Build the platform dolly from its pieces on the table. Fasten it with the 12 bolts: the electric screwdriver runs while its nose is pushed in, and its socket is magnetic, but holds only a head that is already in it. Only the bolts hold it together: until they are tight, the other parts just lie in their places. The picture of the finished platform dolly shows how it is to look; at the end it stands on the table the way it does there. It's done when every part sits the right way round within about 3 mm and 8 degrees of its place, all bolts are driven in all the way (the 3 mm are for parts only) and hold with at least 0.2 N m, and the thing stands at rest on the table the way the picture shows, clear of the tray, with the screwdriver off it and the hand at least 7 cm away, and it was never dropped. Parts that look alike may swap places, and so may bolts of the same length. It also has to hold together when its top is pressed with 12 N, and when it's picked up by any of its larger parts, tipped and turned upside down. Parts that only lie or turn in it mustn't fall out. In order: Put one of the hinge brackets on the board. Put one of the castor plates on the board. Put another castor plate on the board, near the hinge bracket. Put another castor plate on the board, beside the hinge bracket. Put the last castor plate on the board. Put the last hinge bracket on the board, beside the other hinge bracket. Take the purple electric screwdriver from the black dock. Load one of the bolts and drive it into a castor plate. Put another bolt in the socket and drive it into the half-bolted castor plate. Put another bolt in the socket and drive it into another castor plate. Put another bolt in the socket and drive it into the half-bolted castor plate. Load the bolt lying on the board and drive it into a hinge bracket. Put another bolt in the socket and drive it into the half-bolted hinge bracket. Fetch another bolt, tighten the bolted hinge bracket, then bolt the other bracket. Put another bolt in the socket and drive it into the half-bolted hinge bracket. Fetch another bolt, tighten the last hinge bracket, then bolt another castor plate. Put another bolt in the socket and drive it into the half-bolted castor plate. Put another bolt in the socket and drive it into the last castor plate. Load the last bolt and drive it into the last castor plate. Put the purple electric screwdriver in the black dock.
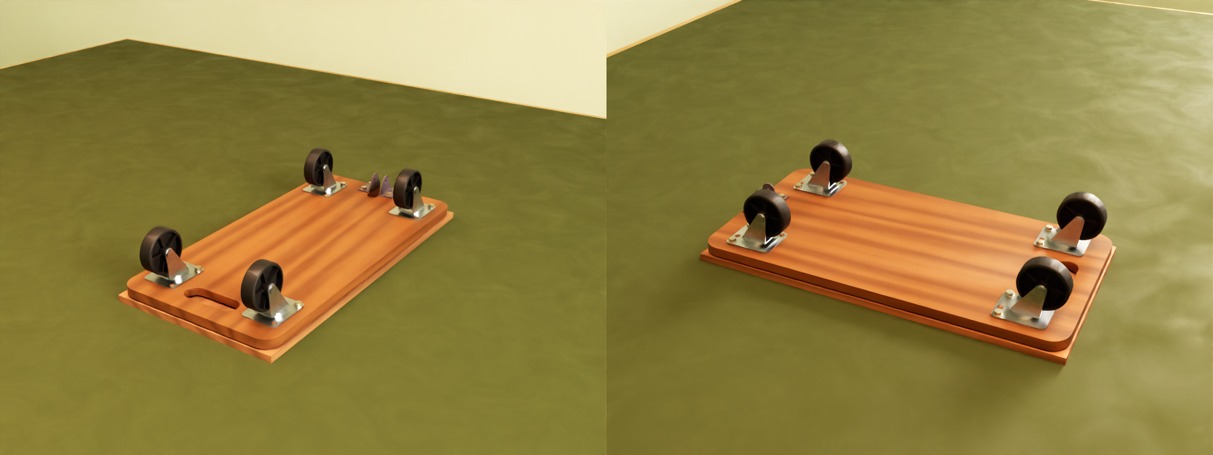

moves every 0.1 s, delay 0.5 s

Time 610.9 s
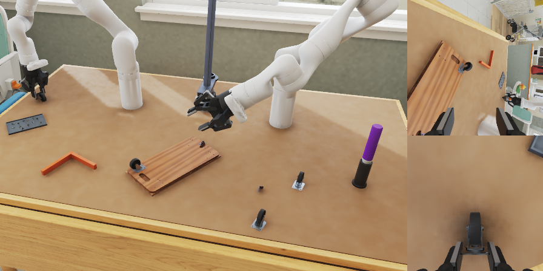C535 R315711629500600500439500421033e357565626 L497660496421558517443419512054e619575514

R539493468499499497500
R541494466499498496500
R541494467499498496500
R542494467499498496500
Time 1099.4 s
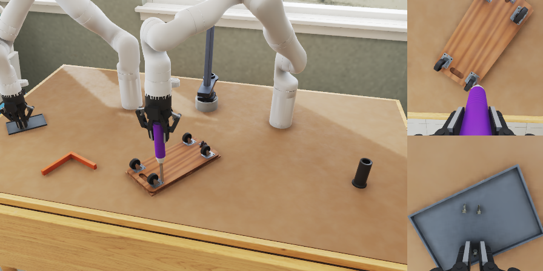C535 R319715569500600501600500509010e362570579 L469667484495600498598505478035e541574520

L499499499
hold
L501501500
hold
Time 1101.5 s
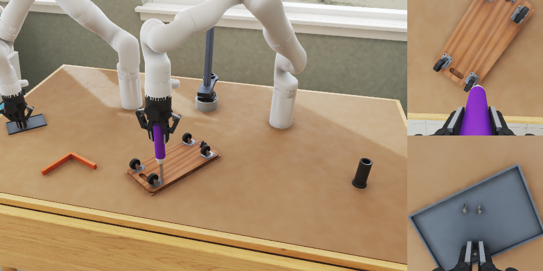C535 R319715568500600501600500509006e362570579 L468668484495600499598505478035e541574519

R495503507
R497506504500498500500
R500506500
R501504500500500500506
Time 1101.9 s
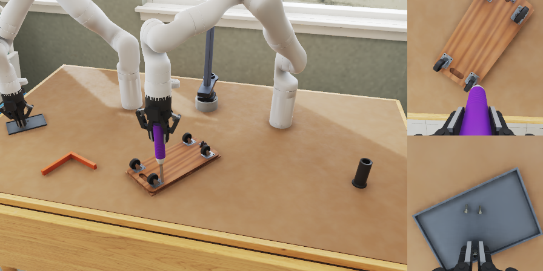C535 R318713569500600501599500511006e363569580 L468668484495600499598505478035e541574519

hold
hold
hold
hold
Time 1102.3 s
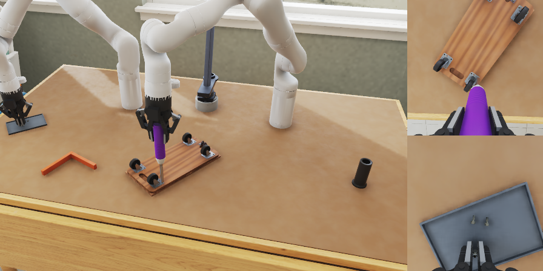C535 R316714572500600501599500516006e361570582 L469668484495600499598505478035e541574519

hold
hold
hold
hold
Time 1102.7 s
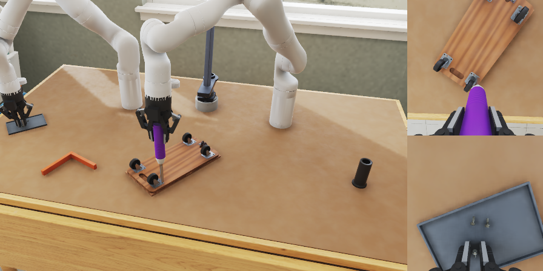C535 R317715572500600501599500516012e360570582 L468668484495600499598505478035e541574519

R500498500
R500496500500500500496
R499493498500500500497
R500493496
R501495492
R502498491
R502499491
R501500495
hold
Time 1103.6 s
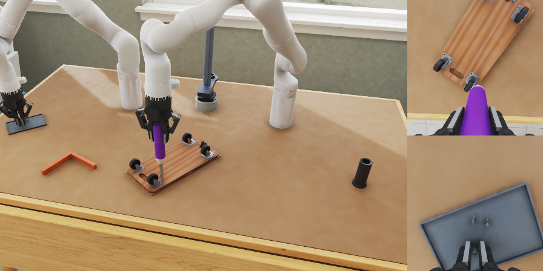C535 R317713572500600501599500515006e361570582 L468668484495600499598505478035e541574519

hold
hold
hold
hold
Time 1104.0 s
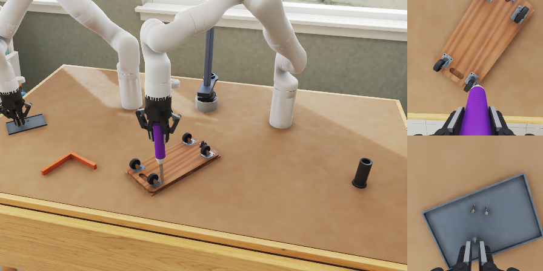C535 R317712569500600501599500515009e363569581 L468668484495600499598505478035e541574519

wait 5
R499501499
R499503499
R500506500
R500507500
R500507500
R500504500
R500502500
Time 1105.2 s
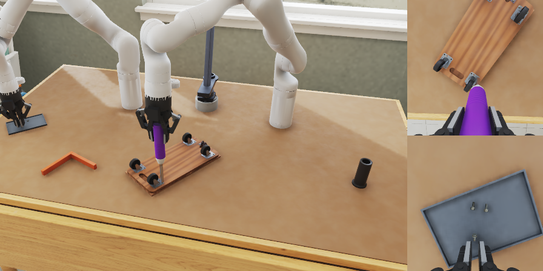C535 R317712568500600501599500516009e363569580 L468668484495600499598505478035e541574519

hold
hold
hold
hold
